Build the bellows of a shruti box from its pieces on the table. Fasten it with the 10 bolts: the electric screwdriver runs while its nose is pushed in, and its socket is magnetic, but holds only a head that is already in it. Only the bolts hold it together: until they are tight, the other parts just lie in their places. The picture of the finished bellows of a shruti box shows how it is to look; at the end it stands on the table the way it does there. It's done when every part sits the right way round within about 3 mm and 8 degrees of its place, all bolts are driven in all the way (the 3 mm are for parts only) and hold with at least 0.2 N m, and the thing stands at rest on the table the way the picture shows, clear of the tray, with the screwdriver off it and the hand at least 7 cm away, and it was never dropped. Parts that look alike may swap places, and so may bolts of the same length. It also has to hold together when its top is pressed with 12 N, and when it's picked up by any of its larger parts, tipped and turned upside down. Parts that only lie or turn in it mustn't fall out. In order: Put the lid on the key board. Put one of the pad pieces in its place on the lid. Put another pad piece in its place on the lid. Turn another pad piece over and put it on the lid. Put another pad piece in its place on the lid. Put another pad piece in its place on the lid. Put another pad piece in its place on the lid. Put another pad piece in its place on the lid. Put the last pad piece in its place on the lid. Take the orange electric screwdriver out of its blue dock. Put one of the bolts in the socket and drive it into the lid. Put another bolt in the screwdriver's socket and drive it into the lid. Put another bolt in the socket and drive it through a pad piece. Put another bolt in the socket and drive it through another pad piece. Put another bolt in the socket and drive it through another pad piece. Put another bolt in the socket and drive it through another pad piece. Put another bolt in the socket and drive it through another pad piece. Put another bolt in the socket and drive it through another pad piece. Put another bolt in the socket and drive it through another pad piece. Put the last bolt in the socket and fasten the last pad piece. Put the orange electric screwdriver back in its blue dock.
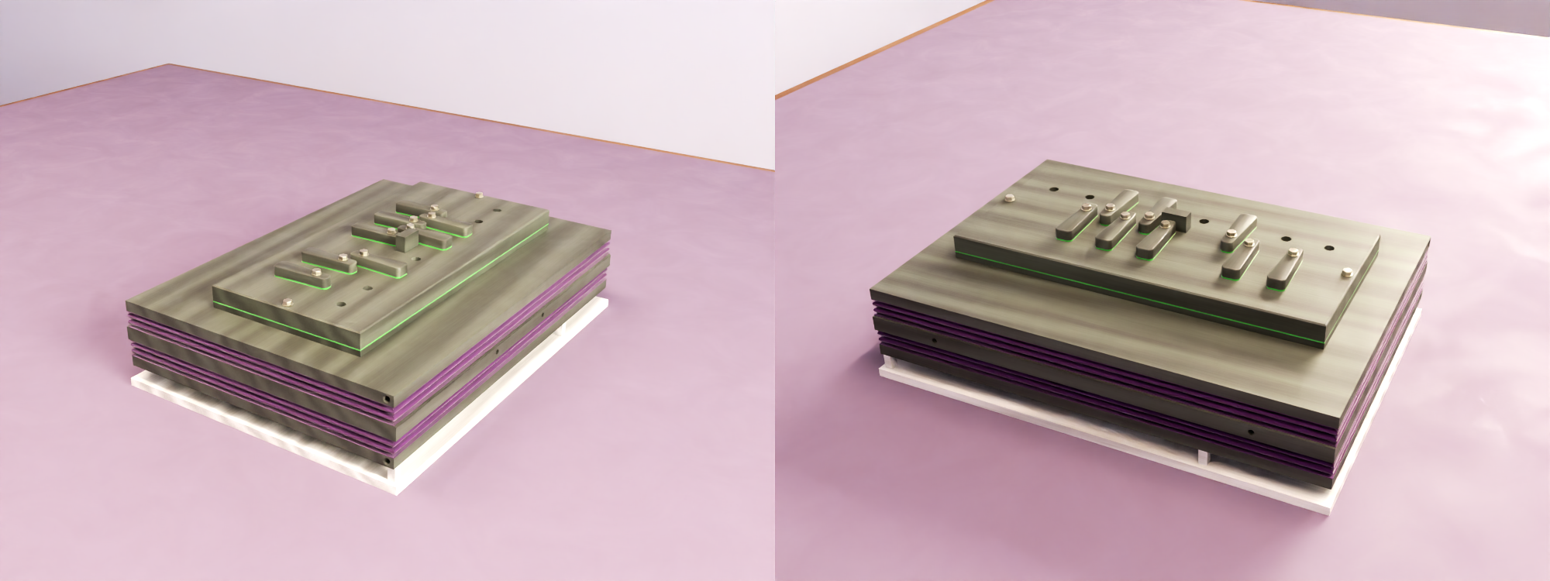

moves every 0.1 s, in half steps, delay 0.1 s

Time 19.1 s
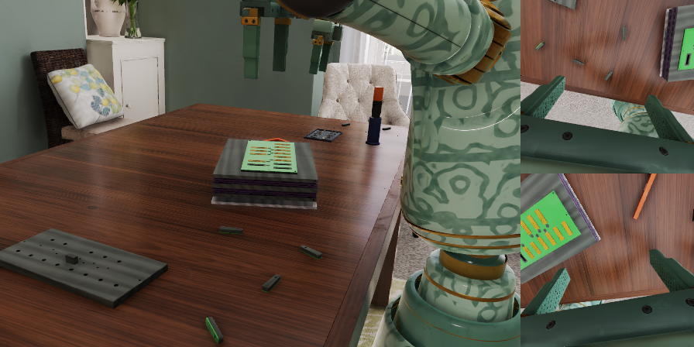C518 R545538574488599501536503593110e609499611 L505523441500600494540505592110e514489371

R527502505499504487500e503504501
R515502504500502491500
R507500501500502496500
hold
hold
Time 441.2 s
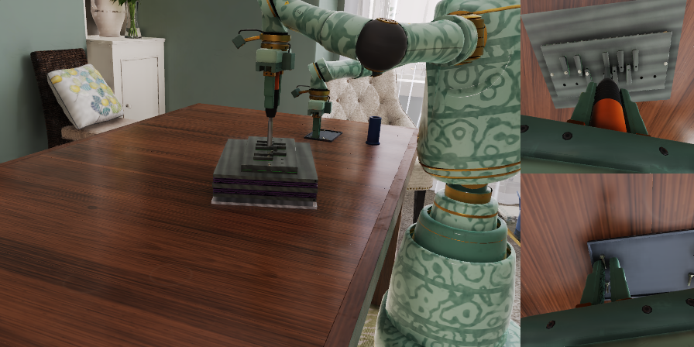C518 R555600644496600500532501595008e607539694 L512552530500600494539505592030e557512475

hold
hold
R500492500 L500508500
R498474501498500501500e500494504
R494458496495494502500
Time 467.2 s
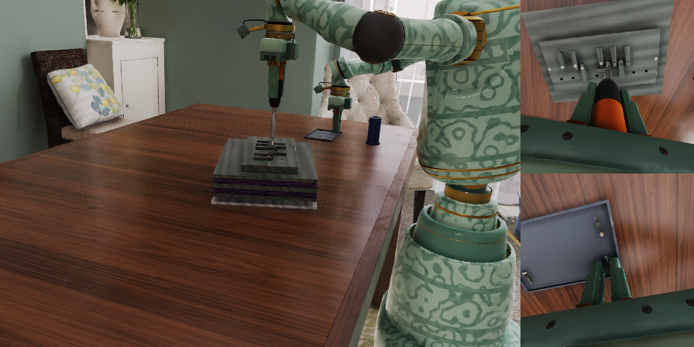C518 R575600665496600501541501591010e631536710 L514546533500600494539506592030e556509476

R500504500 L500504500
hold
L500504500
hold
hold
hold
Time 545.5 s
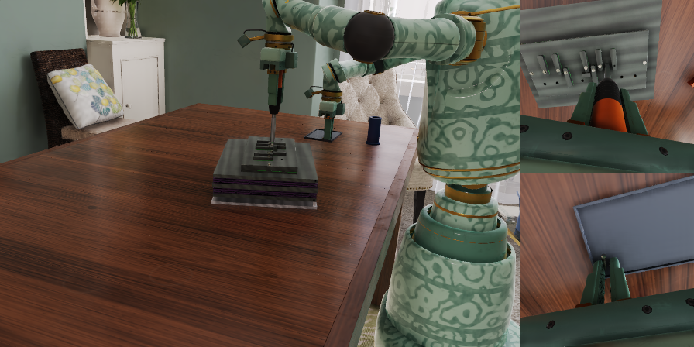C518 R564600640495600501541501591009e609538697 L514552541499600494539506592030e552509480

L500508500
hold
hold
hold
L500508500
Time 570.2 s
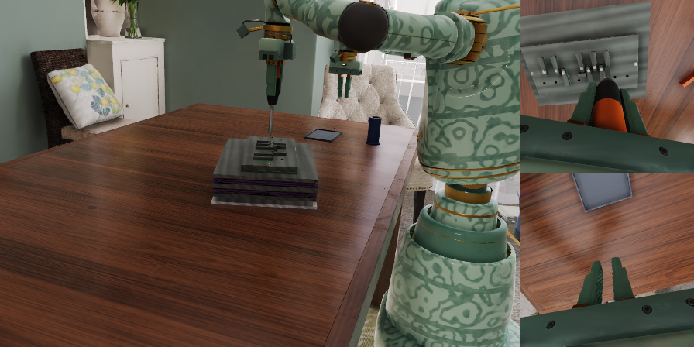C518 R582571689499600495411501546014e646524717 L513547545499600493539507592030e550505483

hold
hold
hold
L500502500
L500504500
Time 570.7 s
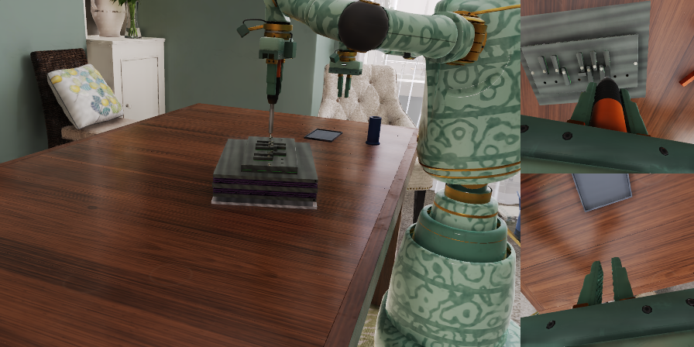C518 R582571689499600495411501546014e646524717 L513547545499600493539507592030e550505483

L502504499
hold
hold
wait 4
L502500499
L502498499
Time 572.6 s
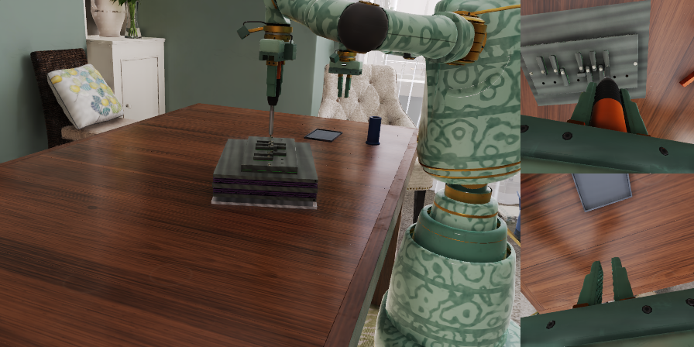C518 R582571689499600495411501546014e646524717 L513547545499600493539507592030e550505483

hold
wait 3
L500502500
L499508498
L499512498
L500512500
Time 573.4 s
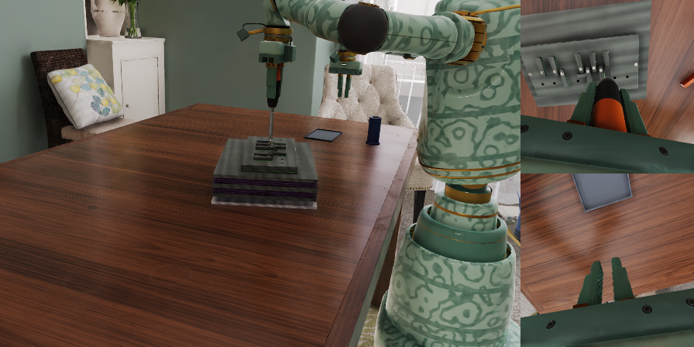C518 R582571689499600495411501546014e646524717 L513549545499600493539507592030e550506483

L500512500
L500514500
hold
L500506500
hold
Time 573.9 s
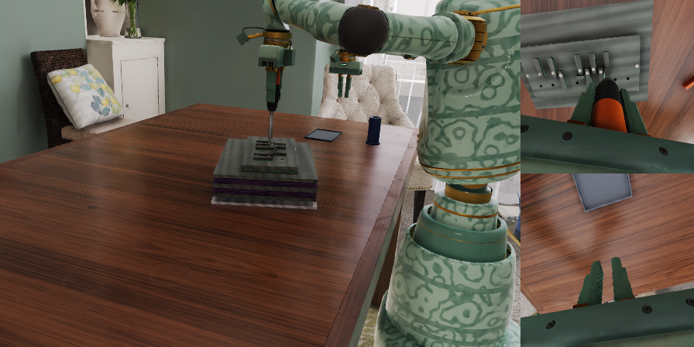C518 R582571689498600495411501546014e646524717 L513551545499600493539507592030e550507483

L502508499
hold
hold
hold
hold
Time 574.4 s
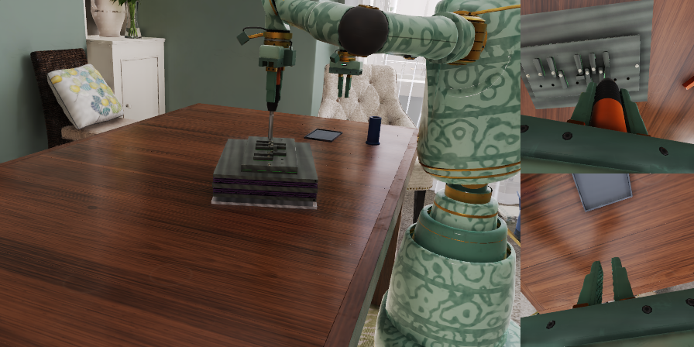C518 R582571689498600495411501546014e646524717 L513551545498600493539507592030e550507483

L500508500
hold
hold
hold
hold
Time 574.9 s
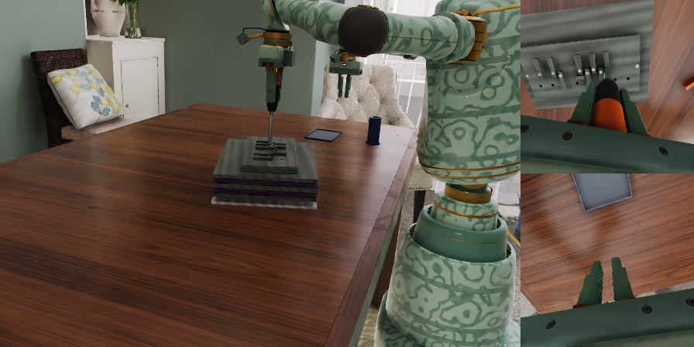C518 R582571689498600495411501546014e646524717 L513551545499600493539507592030e550507483

hold
hold
hold
hold
hold
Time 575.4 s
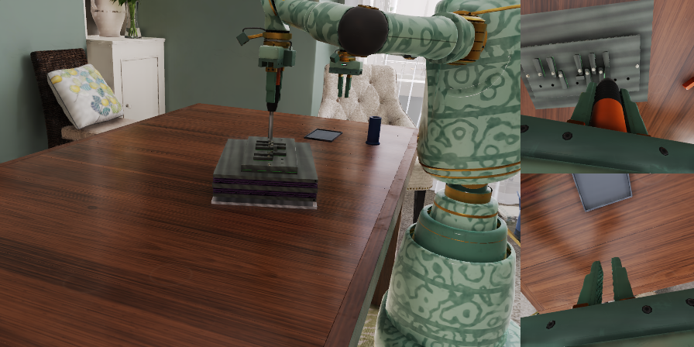C518 R582571689498600495411501546014e646524717 L513551545499600493539507592030e550507483

L500508500
hold
hold
L502508499
hold
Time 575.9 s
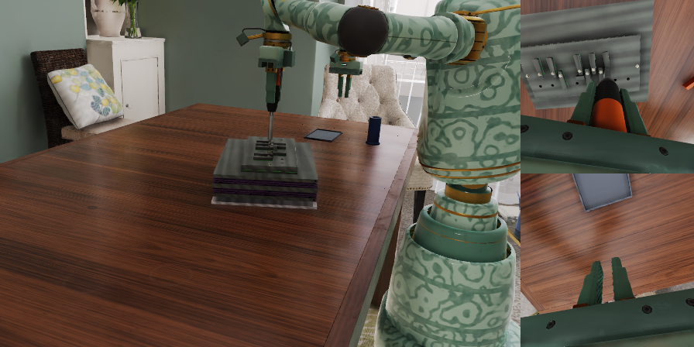C518 R582571689498600495411501546014e646524717 L513551545499600493539507592030e550507483

hold
hold
L500508500
hold
hold
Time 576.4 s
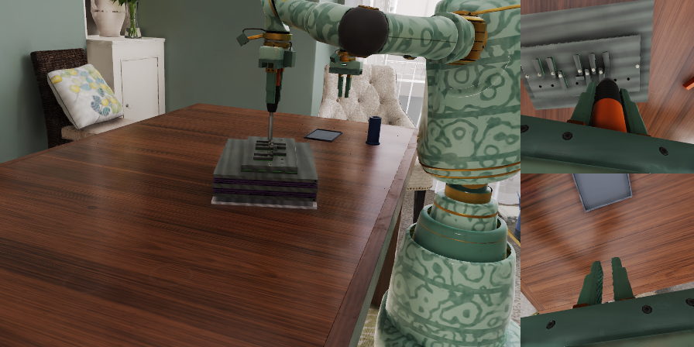C518 R583571689498600495411501546014e646524717 L513552545499600493539507592030e550507483

hold
L500508500
hold
hold
L502508499
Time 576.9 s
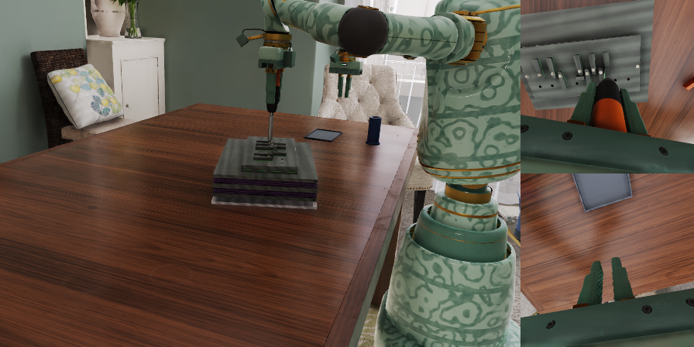C518 R583571689498600495411501546014e646524717 L513552545499600493539507592030e550507483

hold
hold
L500508500
hold
hold
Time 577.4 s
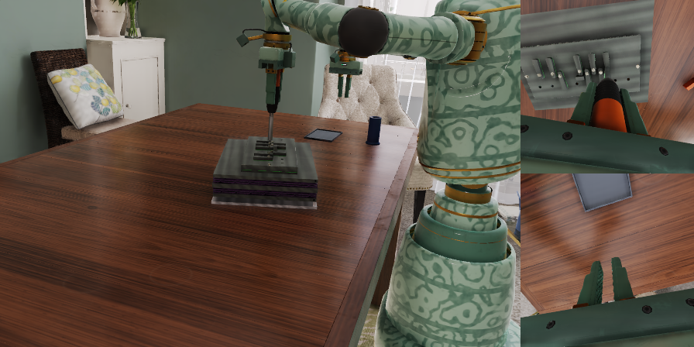C518 R583571689498600495411501546014e646524717 L513552545499600493539507592030e550507483

hold
L502508499
hold
L500508500
L500508500
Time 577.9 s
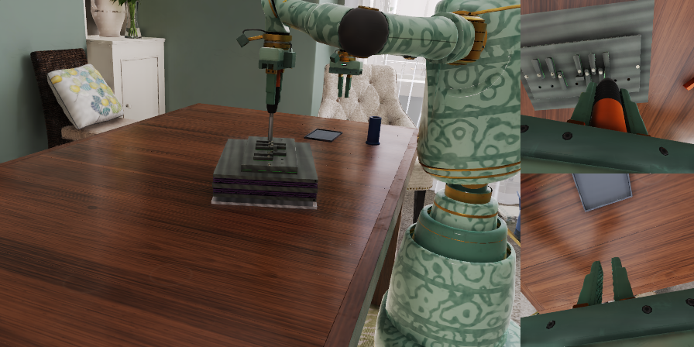C518 R583571689498600495411501546014e646524717 L513552545498600493539507592030e550507483

hold
hold
hold
L500508500
hold
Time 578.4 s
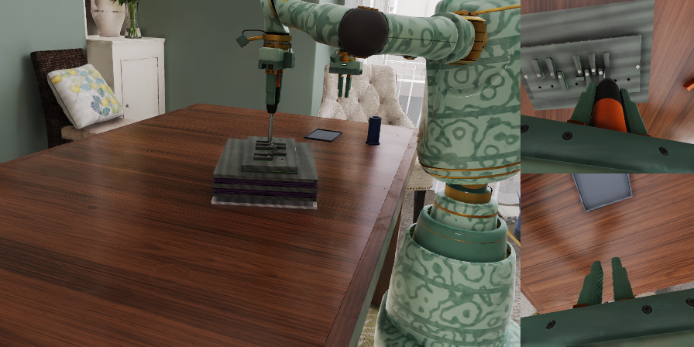C518 R582571689498600495411501546014e646524717 L513552545499600493538507592030e550507483

hold
L502508499
hold
hold
L500508500
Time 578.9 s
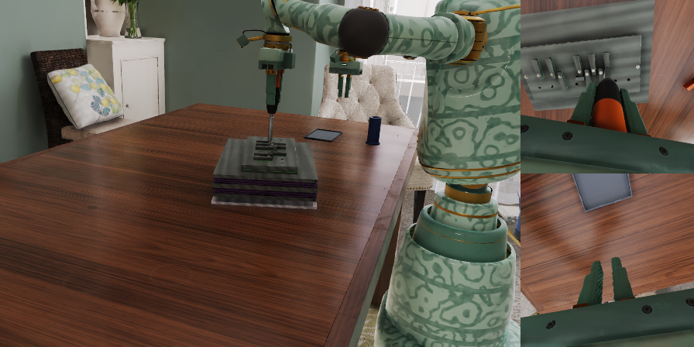C518 R583571689498600495411501546014e646524717 L513552545498600493539507592030e550507483

hold
hold
hold
hold
hold
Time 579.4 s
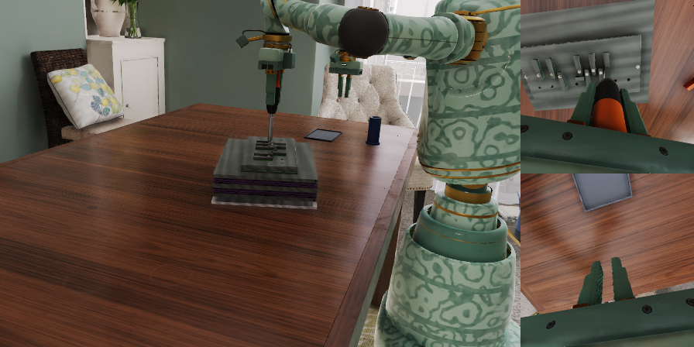C518 R583571689498600495411501546014e646524717 L513552545499600493539507592030e550507483

hold
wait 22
L502504499
L502492499
L502476499
L504464500
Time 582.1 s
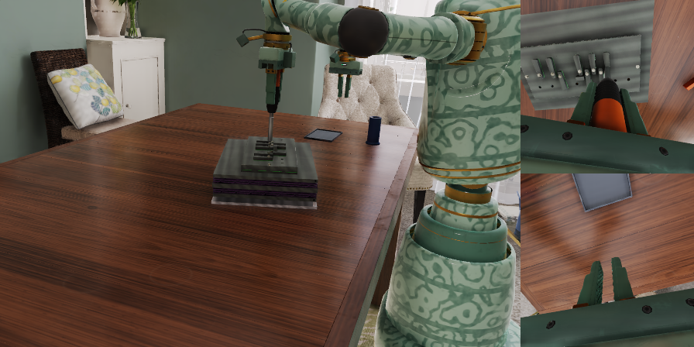C518 R582571689499600495411501547014e646524717 L513551545499600493539507592030e550507483

L516452510
L539458537
L559472563
L570488578
L577498582
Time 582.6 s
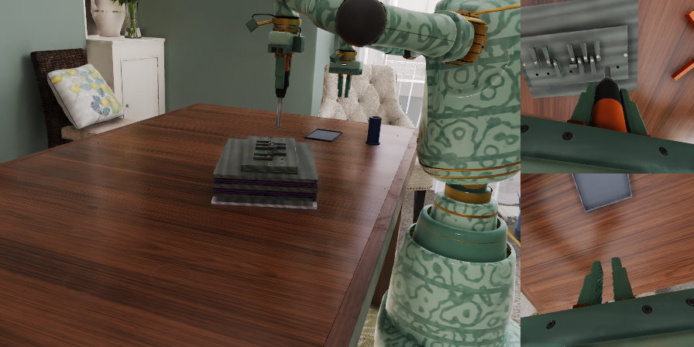C518 R582571689499600495411501546014e646524717 L521542554498600493539507592030e547500488

L578500581
L578500581
L578500579
L575500578
L574500581
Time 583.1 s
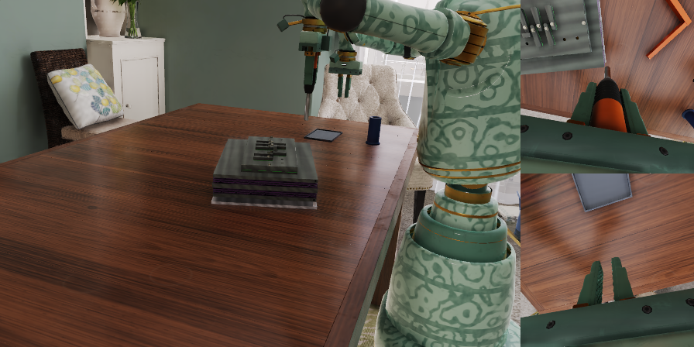C518 R582571689499600495411501546014e646524717 L541543575498600492539508592030e541495504

L574500585e480484592
L576500584
L577502582
L577504577
L577502577e506488600
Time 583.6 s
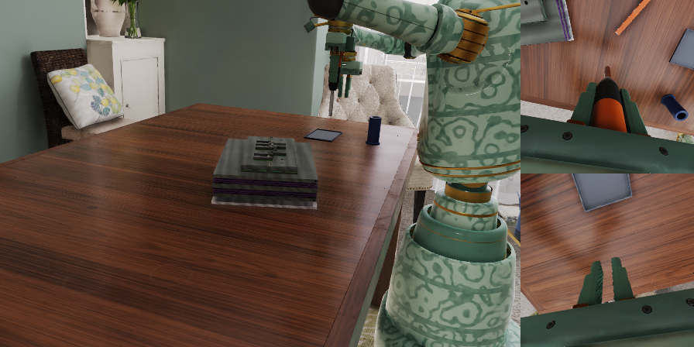C518 R582571689499600495411501546014e646524717 L561544596498600492539508592030e538489529

Re500504500 L578500579
L579498583
L581500582
L578498581
L578500581
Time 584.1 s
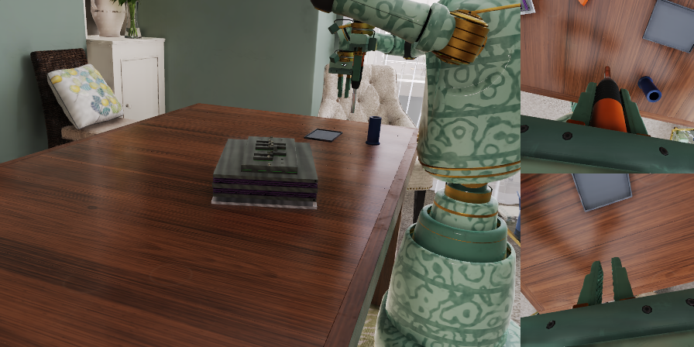C518 R582571689499600495411501547014e646524717 L581544617498600492539508592030e545485557

L574498581e549498594
L569498581
L563498570
L548498553
L532500536
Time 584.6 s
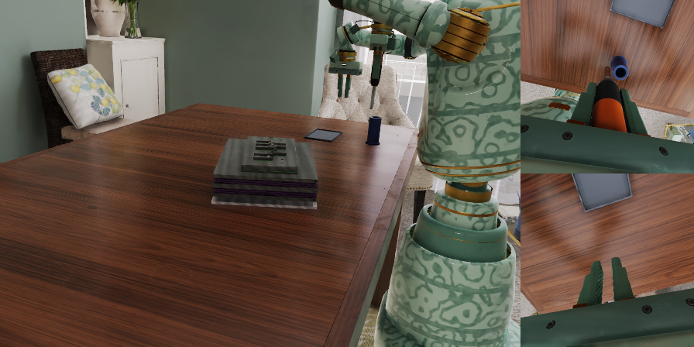C518 R582571689499600495411501546014e646524717 L599544636498600492539508592030e558484577

L518508520
L509512509
L503510503
L503506501e497512503
hold
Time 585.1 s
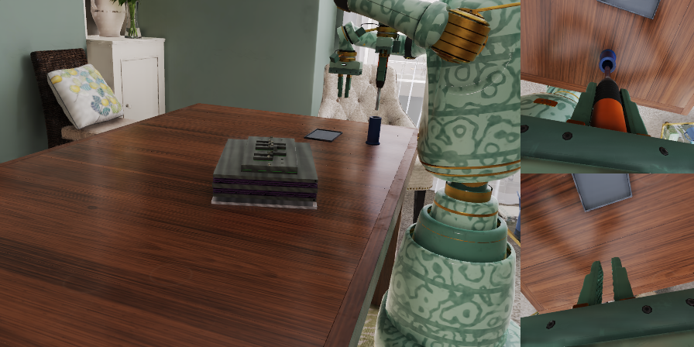C518 R582571689499600495411501546014e646524717 L602547640499600493539507592030e560486580

L500500500
hold
hold
hold
hold
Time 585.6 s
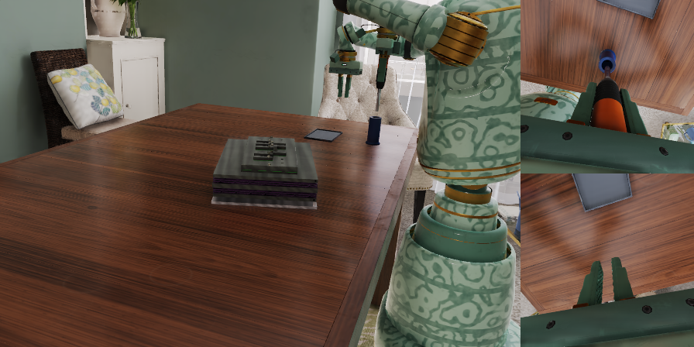C518 R583571689498600496411501546014e646525717 L602547640498600493539507592030e559487581

hold
hold
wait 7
L502506499
L501518497
L501532497
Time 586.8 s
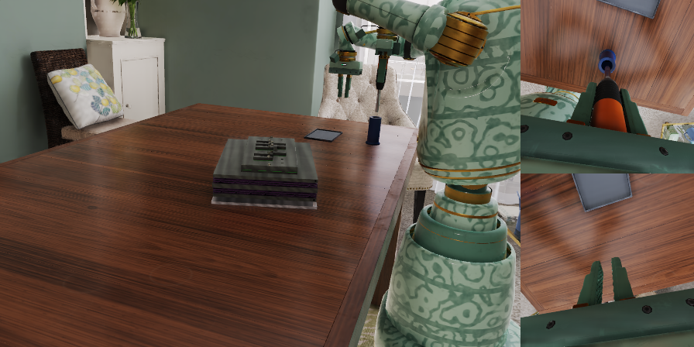C518 R582571689499600495411501546014e646525717 L602549640499600493539507592030e559488581

L502540499
L504546498
L500546496
L498546496
L496544500e495536504
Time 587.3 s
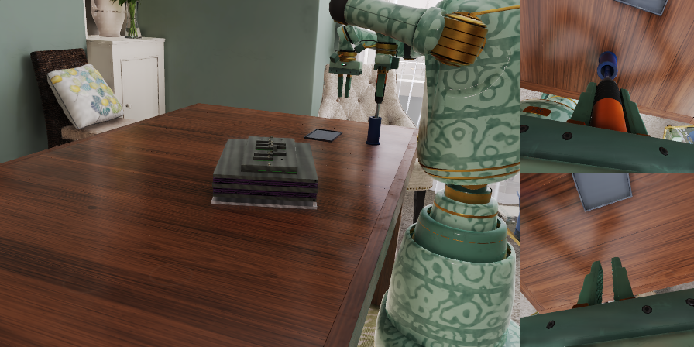C518 R582571689499600495411501546014e646525717 L602560639498600493539507592030e558494582

L498538501
L500530500
L502524499
L502518499
L502516499
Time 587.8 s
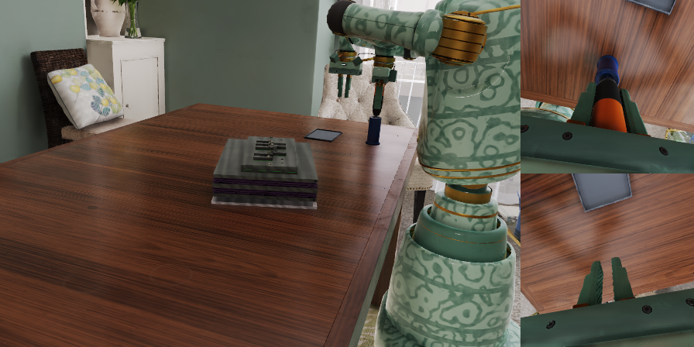C518 R582571689499600495411501546014e646525717 L602570640498600493539507592030e557502583

L502516499
L502514499
L503508501
L504504500
hold
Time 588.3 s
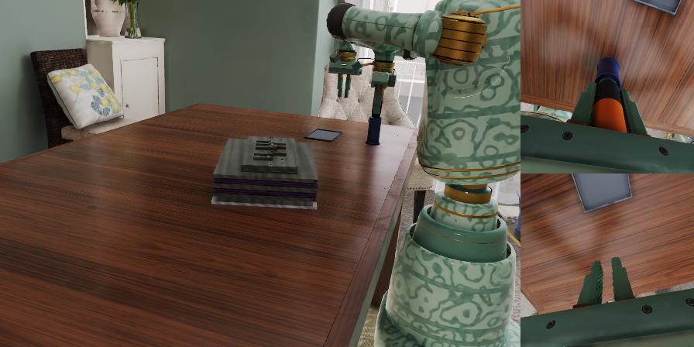C518 R582571689499600495411501546014e646525717 L602573639498600492538508592030e558503583

hold
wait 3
L505502502502500499530
hold
hold
hold
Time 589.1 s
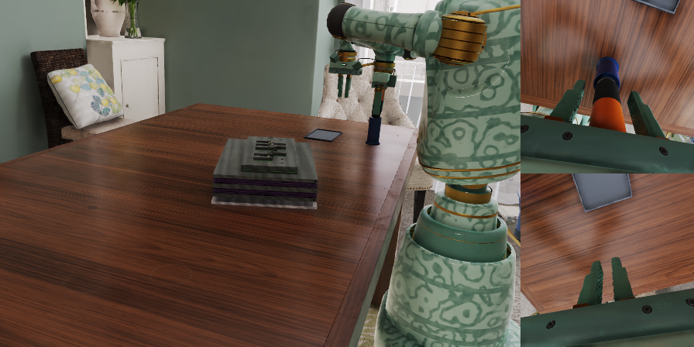C518 R582571689499600495411501547014e646525717 L602573640498600493538507592060e558503583

hold
L501490497
L499470498
L500444500
L500422500e504454494
L503416501
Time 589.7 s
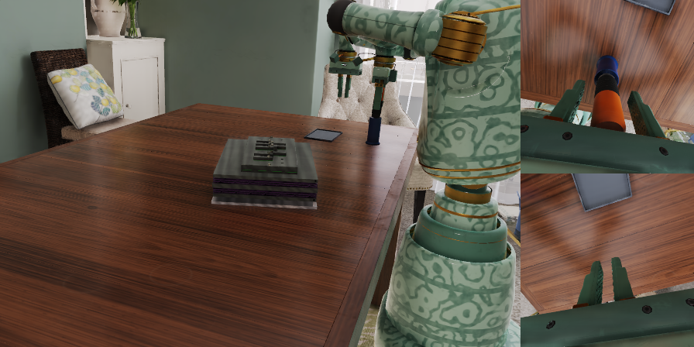C518 R582571689499600495411501546014e646525717 L602567640498600493539507592060e557499583

L502424499
L502442499
L502456499
L500468500
L500476500
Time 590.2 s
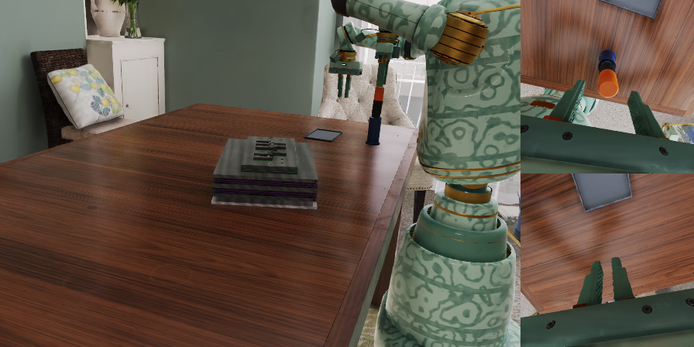C518 R582571689499600495411501547014e646525717 L602550640498600494538507592060e559488581

L499484498
L499490498
L499494498
hold
hold
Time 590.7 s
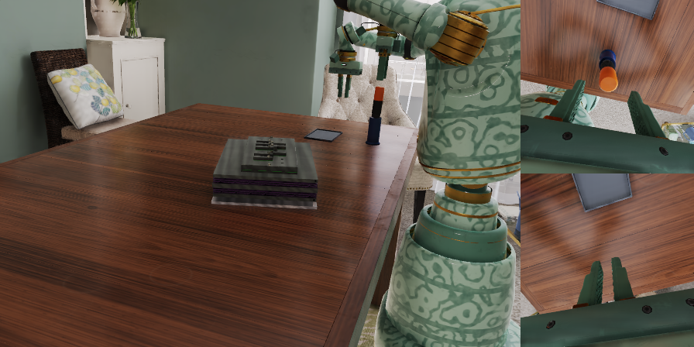C518 R582571689499600495411501546014e646525717 L602546640498600493538507592060e559485580

hold
hold
hold
hold
hold
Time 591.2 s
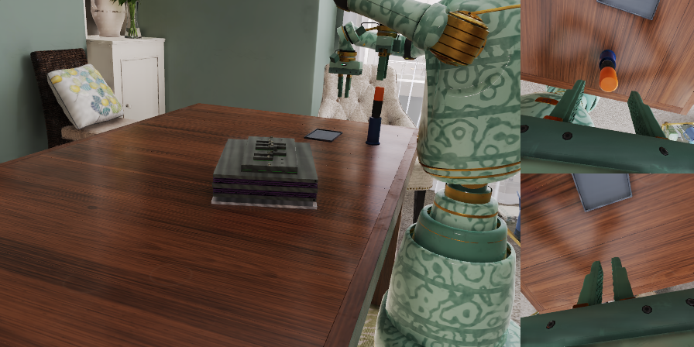C518 R582571689499600495411501546014e646525717 L602546640498600493538507592060e559485580

hold
hold
hold
hold
hold
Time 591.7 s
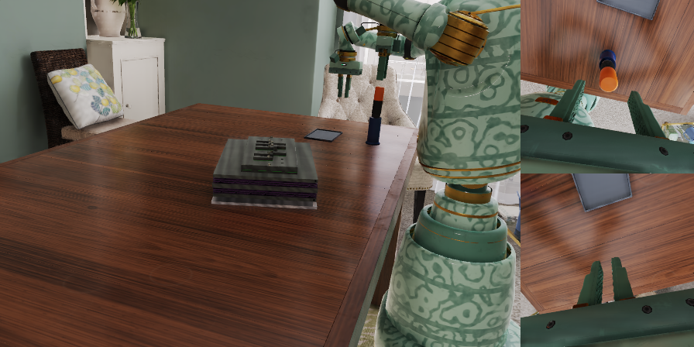C518 R582571689499600495411501546014e646525717 L602546640498600493538507592060e559485580

done
